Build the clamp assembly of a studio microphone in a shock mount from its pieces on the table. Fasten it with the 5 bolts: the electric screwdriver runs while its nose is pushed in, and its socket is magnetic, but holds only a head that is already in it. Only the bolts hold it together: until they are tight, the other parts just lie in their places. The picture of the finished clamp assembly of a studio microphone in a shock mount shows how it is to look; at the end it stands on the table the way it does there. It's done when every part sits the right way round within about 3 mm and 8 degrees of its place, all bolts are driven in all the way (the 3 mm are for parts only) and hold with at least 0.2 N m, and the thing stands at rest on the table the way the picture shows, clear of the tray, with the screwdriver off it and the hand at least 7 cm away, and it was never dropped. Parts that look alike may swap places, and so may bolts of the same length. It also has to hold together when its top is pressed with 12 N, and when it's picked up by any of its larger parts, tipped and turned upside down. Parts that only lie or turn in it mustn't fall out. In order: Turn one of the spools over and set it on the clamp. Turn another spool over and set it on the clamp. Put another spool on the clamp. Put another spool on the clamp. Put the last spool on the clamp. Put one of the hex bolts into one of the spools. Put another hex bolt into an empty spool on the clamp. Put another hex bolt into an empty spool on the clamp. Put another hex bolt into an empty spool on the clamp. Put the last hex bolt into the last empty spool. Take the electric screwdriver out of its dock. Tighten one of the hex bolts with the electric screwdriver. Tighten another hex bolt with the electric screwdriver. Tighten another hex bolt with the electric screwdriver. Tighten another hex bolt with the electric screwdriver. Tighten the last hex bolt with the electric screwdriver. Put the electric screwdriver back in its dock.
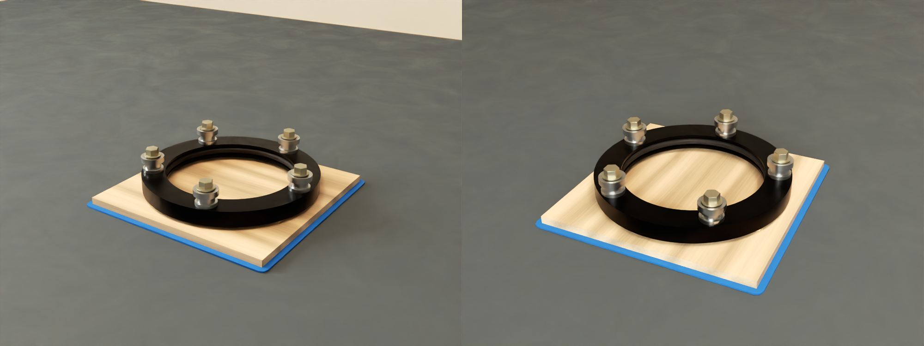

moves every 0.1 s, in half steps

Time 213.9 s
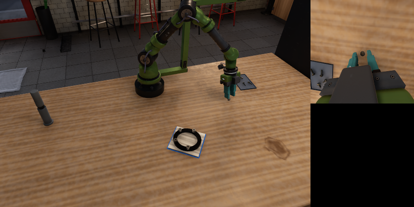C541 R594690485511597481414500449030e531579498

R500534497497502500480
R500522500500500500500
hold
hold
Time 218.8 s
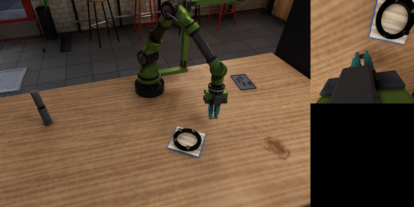C541 R559679434499597477400499503015e514574487

R438496411500528500500
R442502409499528498500
R443506407500526500500
R450518422498522501500
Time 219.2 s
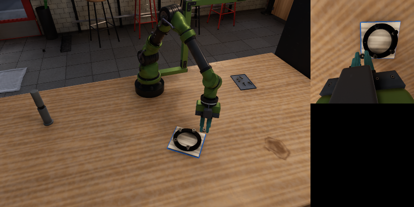C541 R546680414494597478403499523015e512577478

R463532443498516501500
R478538469497510500500
R491534489
R499522498500500500500
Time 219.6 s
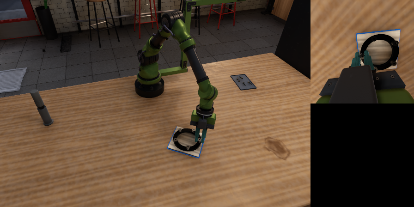C541 R542687409493597477404500529015e514581472

hold
hold
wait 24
R500500503
R501502504
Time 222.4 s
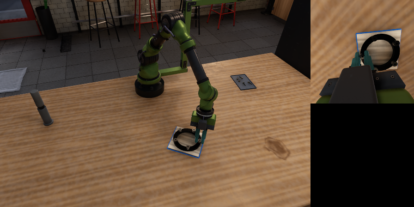C541 R542688409493597478404499528015e514582471

R501504504
hold
R500504500
R500504500500500500514
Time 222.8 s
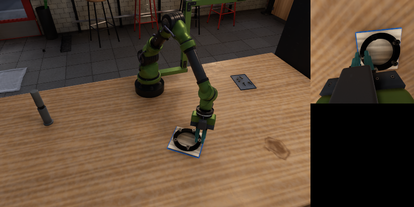C541 R542689409493597478404499528015e514582471

R500502500500500500511
hold
hold
hold
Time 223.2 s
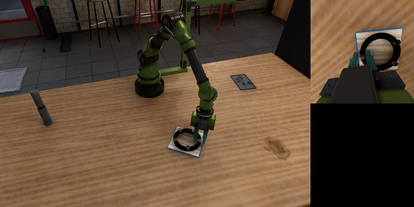C541 R542689409493597478404499528026e515582471

hold
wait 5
Re511500507
hold
hold
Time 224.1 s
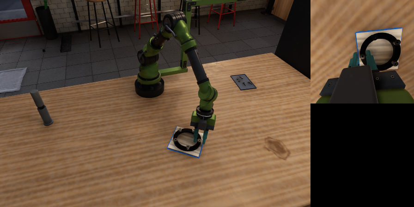C541 R542689409493597478404499528026e516582472

hold
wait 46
R500492500500500500504
R500478500
R505464509502500499500
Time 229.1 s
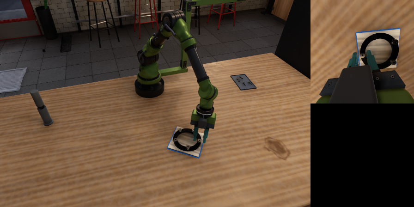C541 R542686410493597478404499528030e515581473

R515454526506498498500
R528456552512494496500
R540466578519492495500
R549480596524490494500
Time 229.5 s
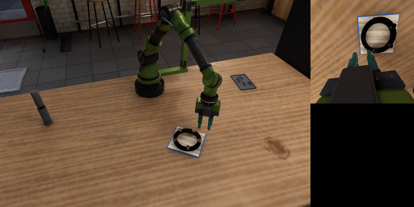C541 R549677423497599488403500524030e512576479

R554490602524488494500
R554496602525488496500
R554496602526490495500
R555496599526490495500
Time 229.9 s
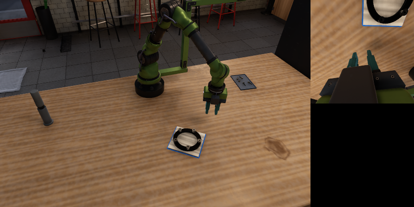C541 R559676442500600504401500517030e512574483

R553496598525488496500
R552496599526488498500
R553496601526490498500
R553496601526490498500
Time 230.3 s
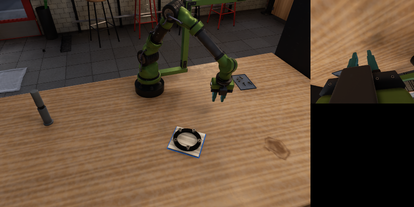C541 R572675466501597525400500507030e515575484

R552498599524490499500
R552498599524490499500
R553494601526490498500
R553494601526490498500
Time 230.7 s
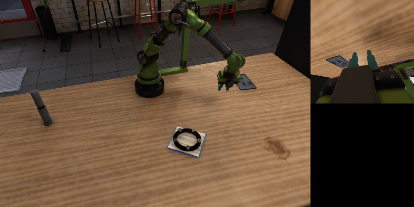C541 R583674488500591542400500499030e522578484

R553496598524490499500
R551496595523490500500
R549496589521490501500
R542496576518492501500
